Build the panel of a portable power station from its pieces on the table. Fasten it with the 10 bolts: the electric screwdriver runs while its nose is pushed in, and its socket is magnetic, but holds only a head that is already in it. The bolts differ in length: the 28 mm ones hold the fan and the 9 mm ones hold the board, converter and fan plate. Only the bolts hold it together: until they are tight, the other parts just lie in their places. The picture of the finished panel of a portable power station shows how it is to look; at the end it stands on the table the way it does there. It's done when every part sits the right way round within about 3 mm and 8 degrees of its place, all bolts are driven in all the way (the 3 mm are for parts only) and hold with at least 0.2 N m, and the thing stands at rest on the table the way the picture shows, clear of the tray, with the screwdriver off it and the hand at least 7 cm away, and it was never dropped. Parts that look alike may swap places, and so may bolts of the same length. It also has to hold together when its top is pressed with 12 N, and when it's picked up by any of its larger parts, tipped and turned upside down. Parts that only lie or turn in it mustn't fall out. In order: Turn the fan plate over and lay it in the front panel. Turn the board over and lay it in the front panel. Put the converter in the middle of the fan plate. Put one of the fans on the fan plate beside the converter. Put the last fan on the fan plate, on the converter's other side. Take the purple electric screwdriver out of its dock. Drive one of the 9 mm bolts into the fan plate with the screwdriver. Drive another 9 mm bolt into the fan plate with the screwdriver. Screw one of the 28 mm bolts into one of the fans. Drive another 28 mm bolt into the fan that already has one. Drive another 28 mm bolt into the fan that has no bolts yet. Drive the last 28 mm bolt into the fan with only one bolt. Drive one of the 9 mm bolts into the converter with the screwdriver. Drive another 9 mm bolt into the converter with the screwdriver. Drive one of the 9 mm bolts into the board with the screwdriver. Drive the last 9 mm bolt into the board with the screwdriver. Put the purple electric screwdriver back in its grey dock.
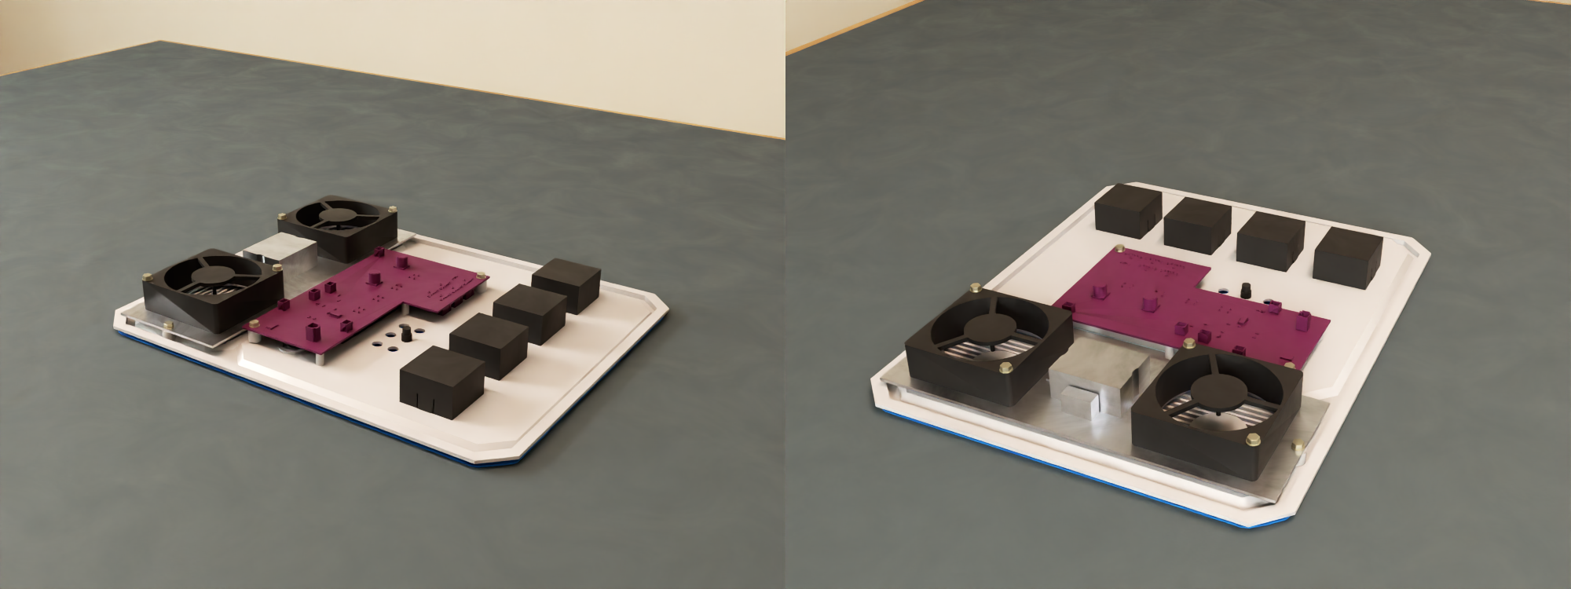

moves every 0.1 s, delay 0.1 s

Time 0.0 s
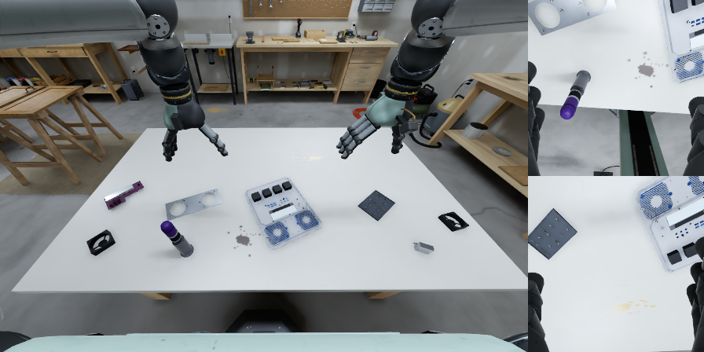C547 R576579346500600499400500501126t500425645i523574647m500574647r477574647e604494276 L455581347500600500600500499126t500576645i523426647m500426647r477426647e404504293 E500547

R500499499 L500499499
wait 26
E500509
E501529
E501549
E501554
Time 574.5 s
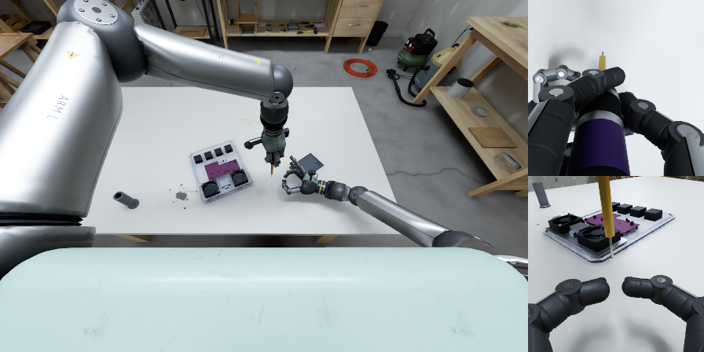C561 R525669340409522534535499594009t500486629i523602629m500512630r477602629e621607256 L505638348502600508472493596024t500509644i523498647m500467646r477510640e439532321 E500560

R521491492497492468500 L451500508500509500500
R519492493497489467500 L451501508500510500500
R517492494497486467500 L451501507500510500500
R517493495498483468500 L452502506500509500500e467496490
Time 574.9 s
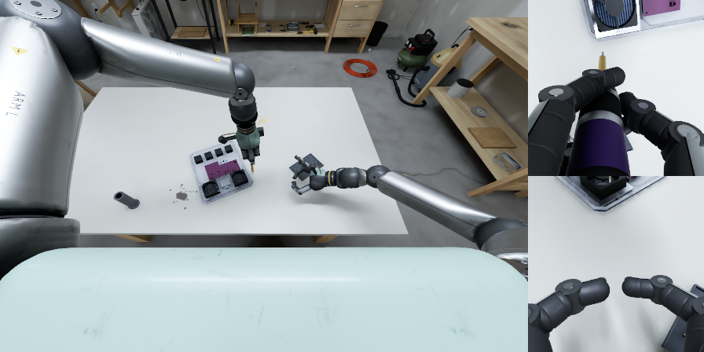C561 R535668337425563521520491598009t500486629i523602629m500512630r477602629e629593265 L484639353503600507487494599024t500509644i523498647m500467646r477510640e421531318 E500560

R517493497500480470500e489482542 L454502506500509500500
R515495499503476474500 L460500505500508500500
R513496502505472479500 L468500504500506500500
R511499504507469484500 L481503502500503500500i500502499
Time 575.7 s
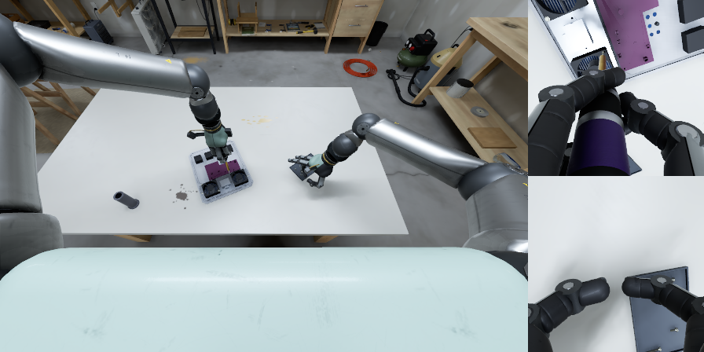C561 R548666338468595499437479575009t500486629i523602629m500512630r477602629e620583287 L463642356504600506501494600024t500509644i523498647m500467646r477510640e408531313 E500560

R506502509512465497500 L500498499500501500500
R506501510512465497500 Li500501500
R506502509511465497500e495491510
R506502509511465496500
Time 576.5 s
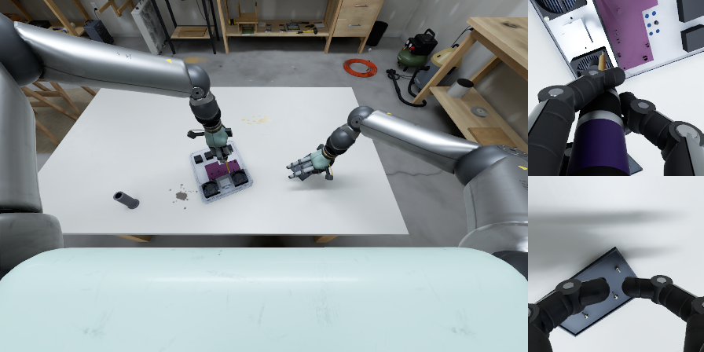C561 R554669347477597501406478473009t500486629i523602629m500512630r477602629e617577294 L463642356504600506502494600024t500509644i523498647m500467646r477510640e409531314 E500560

R506502509509464496500
R505502509509464496500
R505502509508465496500
R506502509507465495500
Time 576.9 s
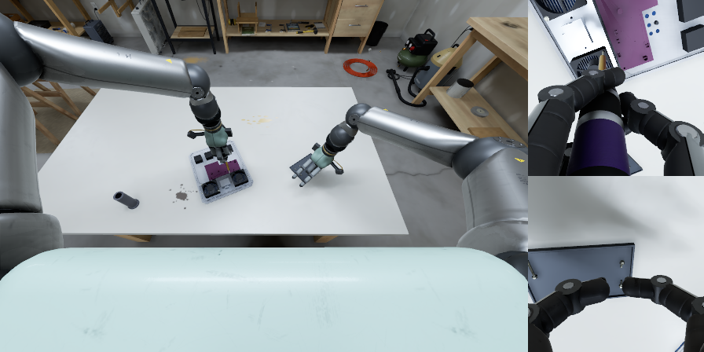C561 R556670351482598503434490426009t500486629i523602629m500512630r477602629e615575297 L463642356504600506502494600024t500509644i523498647m500467646r477510640e409531314 E500560

R507502509507464495500e492490510
R506502508507464495500 Lr500500501
R506501509507464495500
R506501508506464495500
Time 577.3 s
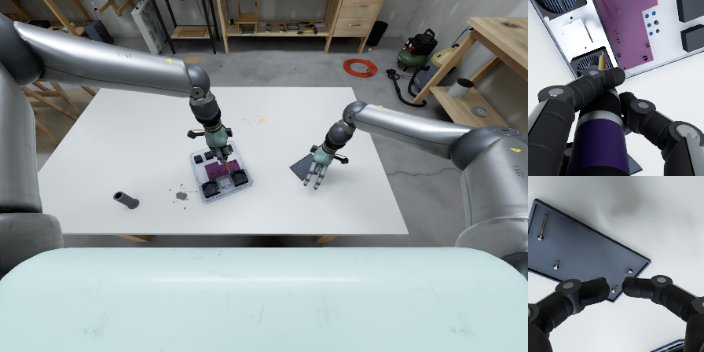C561 R560672356487599504482502402009t500486629i523602629m500512630r477602629e612571300 L463642356504600506502494600024t500509644i523498647m500467646r477510640e409531314 E500560

R505501509505463495500 Lr500501499
R505502509505463495500
R506502510505464495500
R506502509504464494500
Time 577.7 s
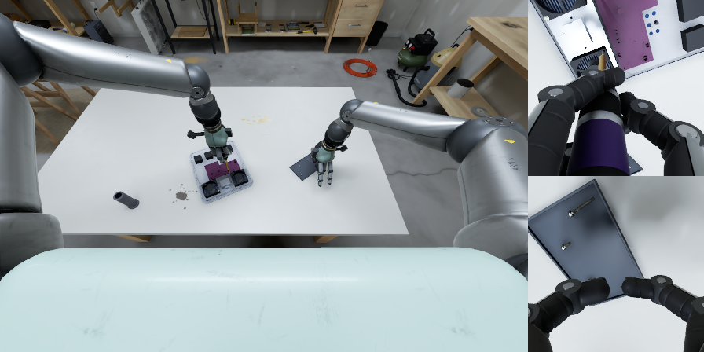C561 R563673360491599506537509408009t500486629i523602629m500512630r477602629e609568303 L463642356504600506502494600024t500509644i523498647m500467646r477510640e409530313 E500560

R506501509504464494500
R506501509503463494500
R506501509503464494500
R506502508502464494500e487491510
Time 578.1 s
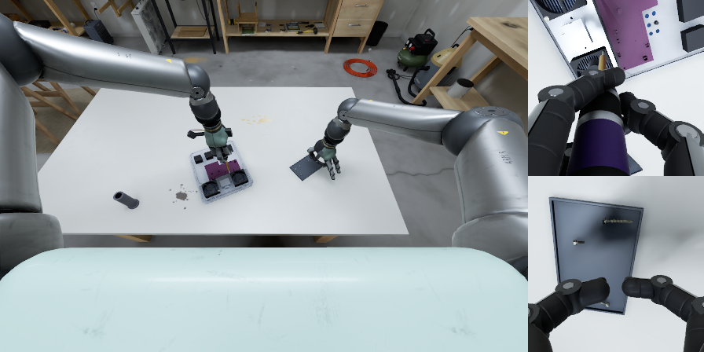C561 R565674365496600507581507441009t500486629i523602629m500512630r477602629e605565307 L463642356504600506502494600024t500509644i523498647m500467646r477510640e409530314 E500560

R506502509502464494500 Le503499501
R506501508502465494500
R505500508501466494500
R504501505500472495500
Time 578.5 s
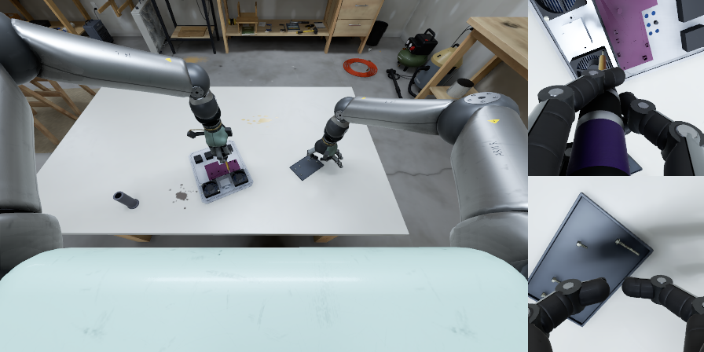C561 R568675369501600509600500492009t500486629i523602629m500512630r477602629e600560310 L463642356504600506502494600024t500509644i523498647m500467646r477510640e409530313 E500560

R503500505501478496500
R502501504501483497500
R502500502500487497500
R502500500500493498500
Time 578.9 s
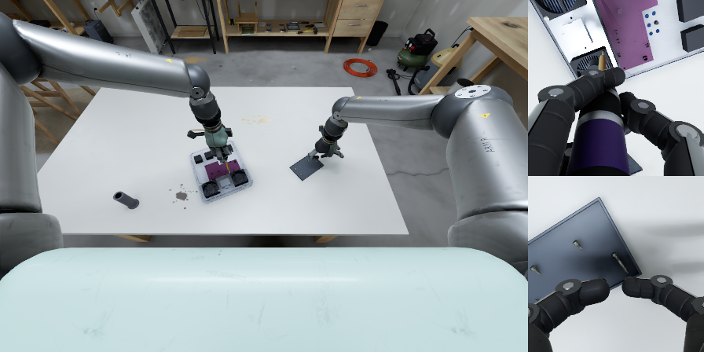C561 R570676372503599510597494524009t500486629i523602629m500512630r477602629e597559312 L463642356504600506502494600024t500509644i523498647m500467646r477510640e409530313 E500560

hold
hold
R500499499500500500500
hold
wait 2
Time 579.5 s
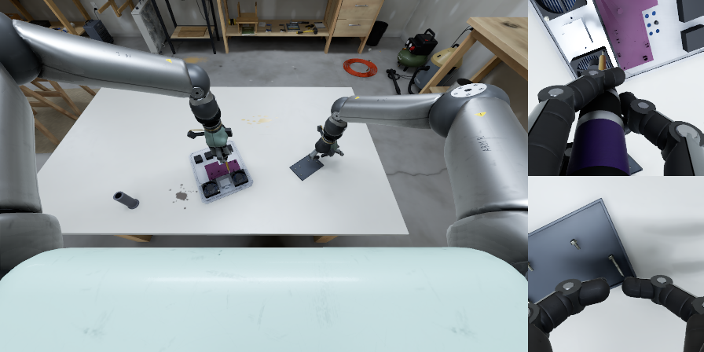C561 R570676372504599510596493528009t500486629i523602629m500512630r477602629e597559312 L463642356504600506502494600024t500509644i523498647m500467646r477510640e409530313 E500560

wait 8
Lr500501499
hold
Li500502499
hold
hold
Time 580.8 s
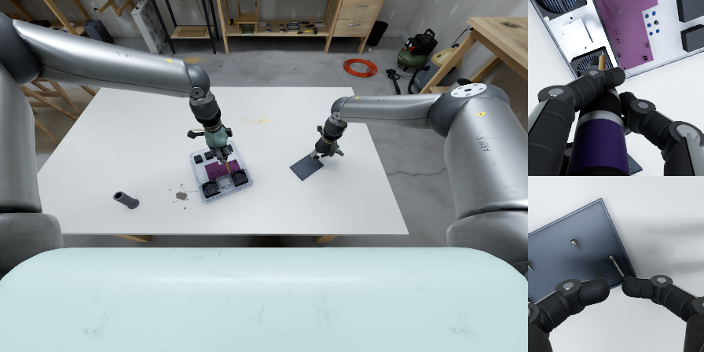C561 R570676372504599510596493528009t500486629i523602629m500512630r477602629e597559312 L463642356504600506502494600024t500509644i523498647m500467646r477510640e409530313 E500560

hold
hold
hold
hold
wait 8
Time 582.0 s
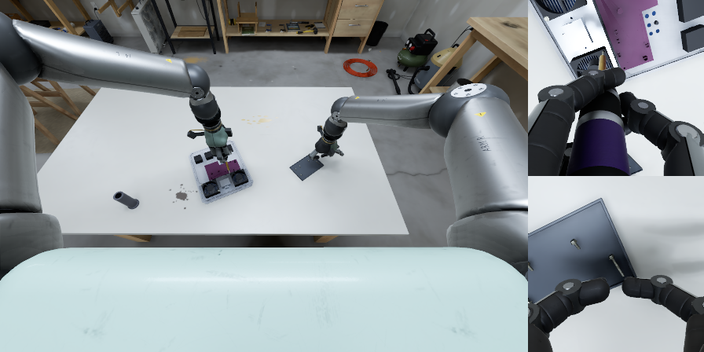C561 R570676372504599510596493528009t500486629i523602629m500512630r477602629e597559312 L463642356504600506502494600024t500509644i523498647m500467646r477510640e409530313 E500560

hold
hold
hold
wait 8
R500500498 L500499499
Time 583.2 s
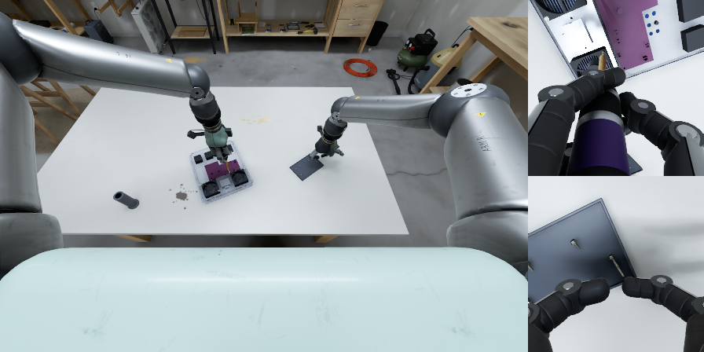C561 R570676372504599510596493528009t500486629i523602629m500512630r477602629e597559312 L463642356504600506502494600024t500509644i523498647m500467646r477510640e409530313 E500560

R500504498 L501501499
R500511499 L502504499501500500500
R500519499 L502504499
R500522499 L501503499
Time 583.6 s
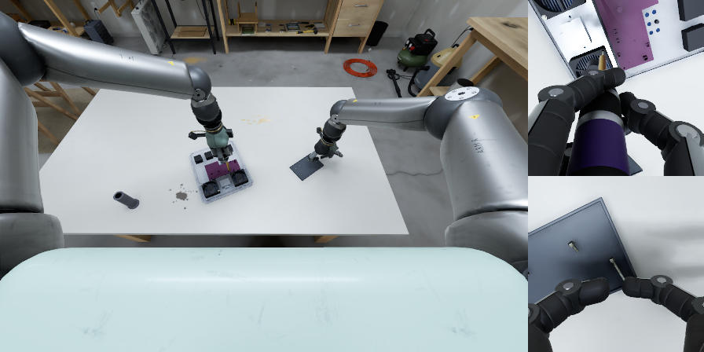C561 R570681372504599510596493528009t500486629i523602629m500512630r477602629e595562313 L463644356504600507502493600024t500509644i523498647m500467646r477510640e409531314 E500560

R500518499 L500502499
R500512499
R500508498
R499505498t500502500m500498500 L499498500
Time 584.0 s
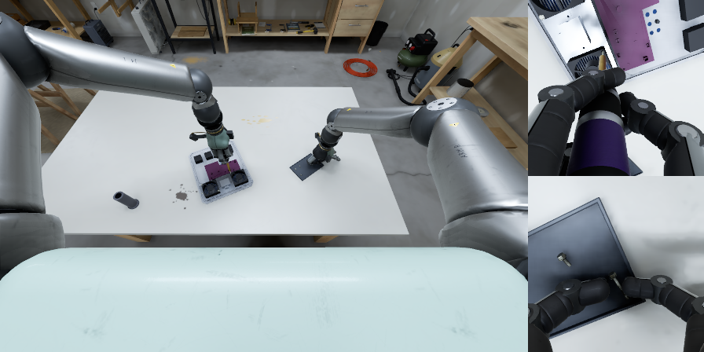C561 R570688372504599510596493528009t500486629i523602629m500512630r477602629e593567313 L464645356504600507502493600024t500509644i523498647m500467646r477510640e410532314 E500560

Rt500505500m500496501 L498498500
L498499499
Rm500497501 L499499497
Rt500503500m500497501 L501498497r500500501
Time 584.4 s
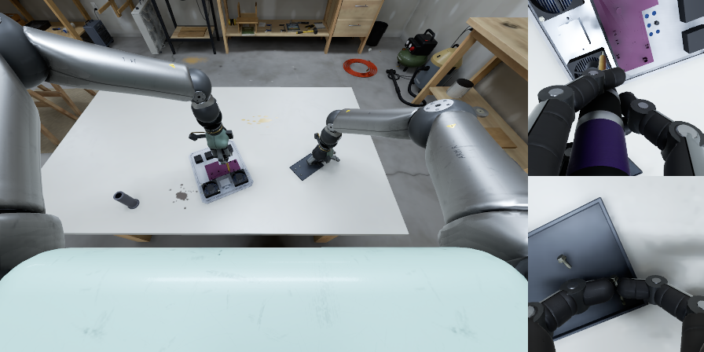C561 R570688372504599510596493528000t500490628i523602629m500508629r477602629e592567313 L463645356504600507502493600024t500509644i523498647m500467646r477510640e409532314 E500560

Rt500503500m500497501 L502498499
Rt500503500m500501501 L502498500i500501500
Rt500499500m500499500 L500499501r500501499
Rt500501499i500498502m500497498r500499501 L498498501
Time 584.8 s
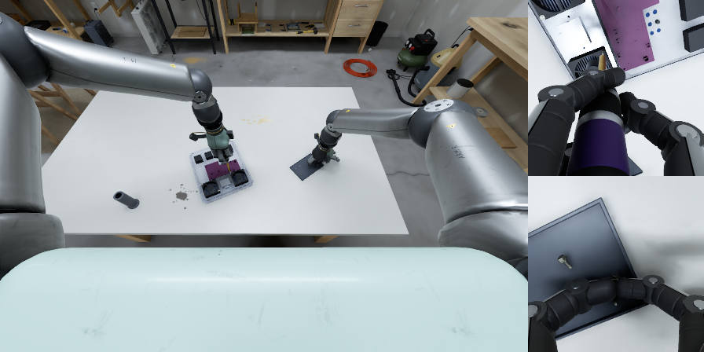C561 R570688372504599510596493528000t500492628i523602629m500507630r477602629e592567313 L463645357504600507502493600024t500509644i523498647m500467646r477510641e410532314 E500560

R501499499i500496504m500496498r500498502 L498498499
R501497499t500502499i500494505m500496498r500496503 L499498497i500502499
R500493498i500494505m500495498r500495504 L501499497
R500489498t500503498i500494505m500494497r500494505 L503499498
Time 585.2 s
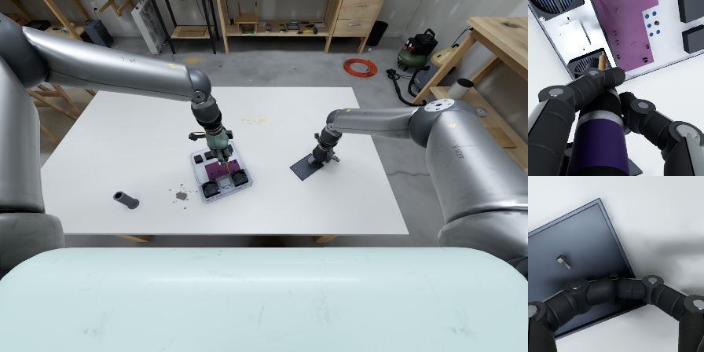C561 R570686372504599510596493528000t500491628i523596634m500506630r477598632e593566313 L463645356504600507502493600024t500509644i523498647m500467646r477510640e409532314 E500560

R500485498t500504498i500493505m500493496r500494504 L502498499
R499483499r500493505 L500498501
R499484499i500495504r500493504 L499499500
R500489499i500494504r500494504 L498499498
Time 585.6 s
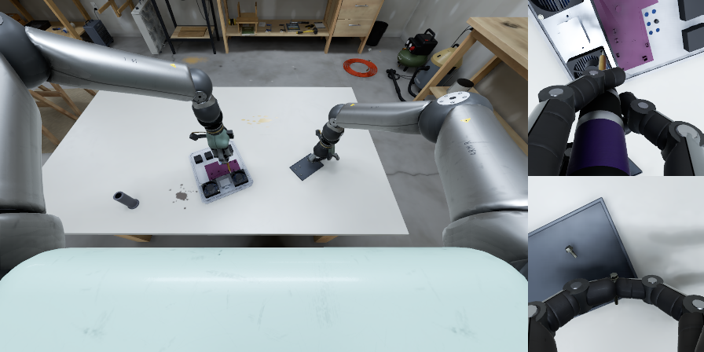C561 R570681372504599510596493528000t500491628i523590639m500506630r477591637e595562312 L463645357504600507502493600024t500509644i523498647m500467646r477510640e410532314 E500560

R500493499r500494503 L498500498
Ri500497501r500495503
R500499499i500499500r500496503 Lt500483491
Ri500498501r500497502
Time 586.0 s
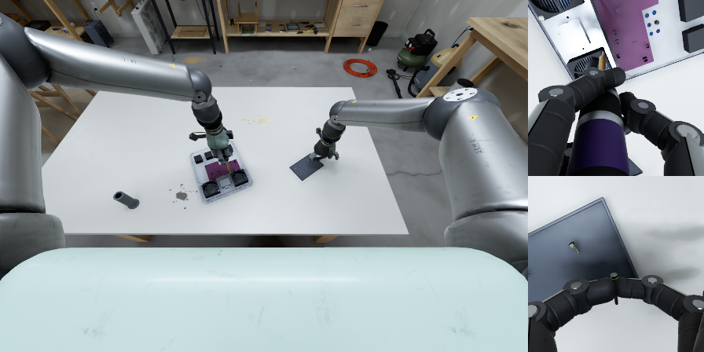C561 R570679372504599510596493528000t500491628i523585642m500506630r477585641e596561313 L463645357504600507502493600024t500509644i523498647m500467646r477510640e409532314 E500560

Ri500495502r500496503
Rr500495503
Rr500495503
Ri500497501r500496502
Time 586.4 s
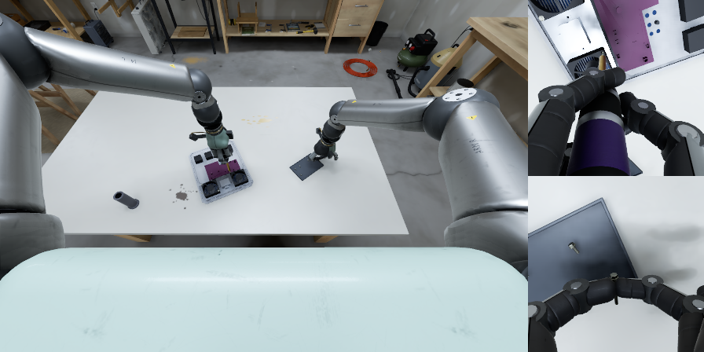C561 R570679372504599510596493528000t500491628i523580644m500506630r477580644e596561313 L463645357504600507502493600024t500509644i523498647m500467646r477510640e409532314 E500560

hold
Ri500498501
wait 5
Li500501500
hold
hold
hold
Li500502499
hold
hold
Li500501499
hold
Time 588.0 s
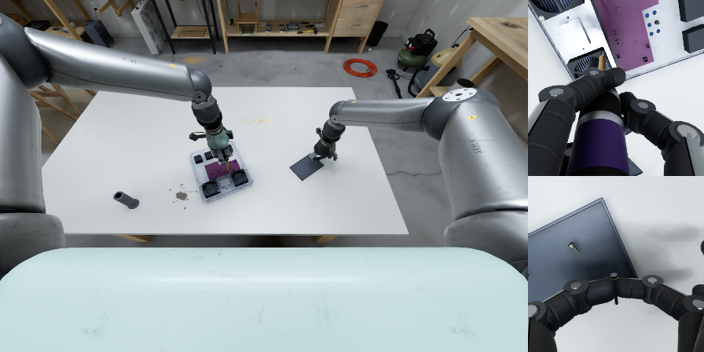C561 R570679372504599510596493528000t500491628i523578645m500506630r477578645e596561313 L463645357504600507502493600024t500509644i523498647m500467646r477510640e409532314 E500560

hold
Li500501500
hold
Lr500501499
hold
Rm500492495
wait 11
R500495499 L500498499
R500490498500501500500 L500496499r500500501
R499484497500508502500
R497482495500517503500 L500497500
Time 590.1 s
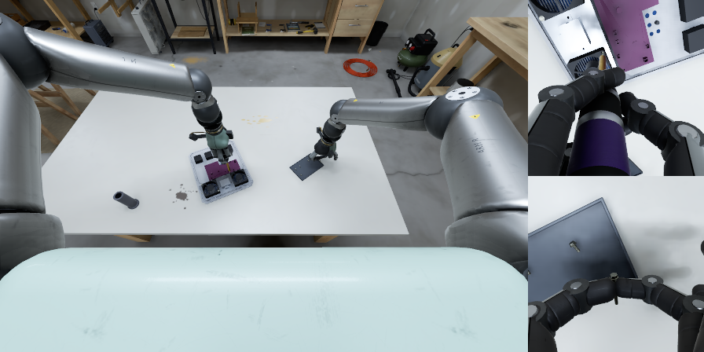C561 R570677371504599510596494526000t500491628i523578645m500506630r477578645e598559312 L463645356504600507502493600024t500509644i523498647m500467646r477510640e409532314 E500560

R496487492500525504500 L500498499r500501499
R495494489500530506500 L499499497
R494498489499533506500 L500499497
R493498490499535506500 L501499499
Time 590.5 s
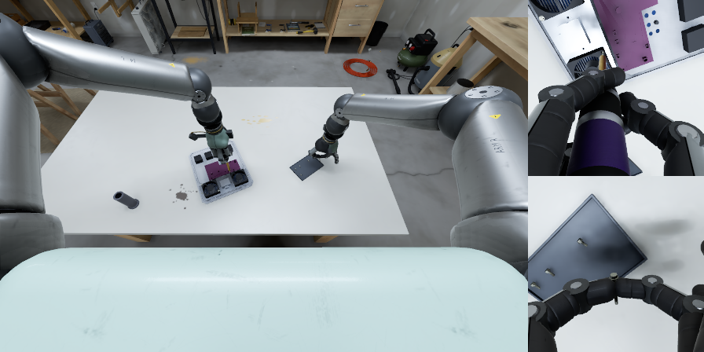C561 R568672368500600509599501486000t500491628i523578645m500506630r477578645e603560309 L463645356504600507502493600024t500509644i523498647m500467646r477510640e409532314 E500560

R494497489499535506500
R494497489498535506500 L498498499
R494497489497535506500 L499498498
R493496489497535506500t500503499 L501499497
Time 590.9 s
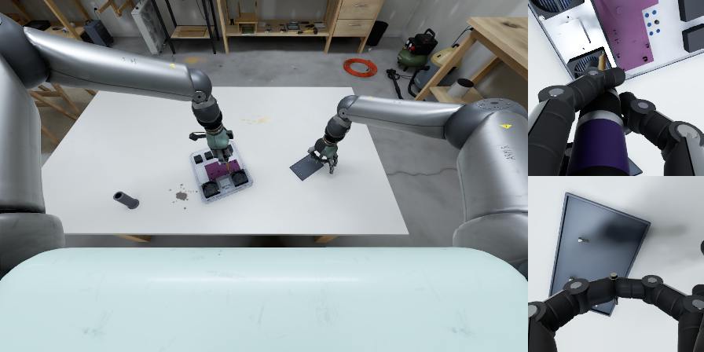C561 R565672364496600507577508437000t500491628i523578645m500506630r477578645e607564306 L463645356504600507502493600024t500509644i523498647m500467646r477510640e409532314 E500560

R494497489497535505500 L501499499
R493497489497536505500 L499498501i500502499
R494497489496535505500 L498498500
R494497489495535505500 L498498497
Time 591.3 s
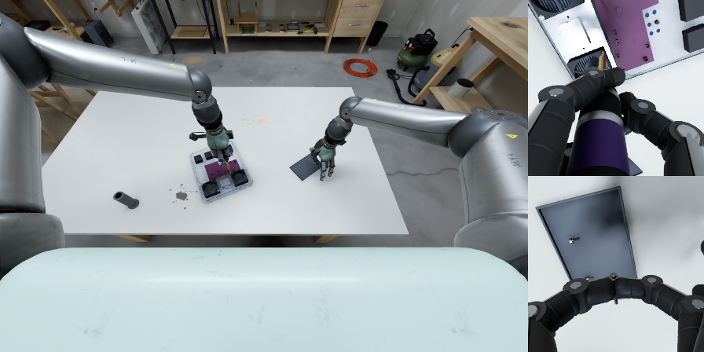C561 R562670360492599506533509406000t500491629i523578645m500505630r477578645e610568302 L463645357504600507502493600024t500509644i523498647m500467646r477510640e409532314 E500560

R494497489495536505500 L500498497
R493497489495535505500 L501498500
R493496489494535505500e504505496 L500498500
R494496488494535505500 L497499498
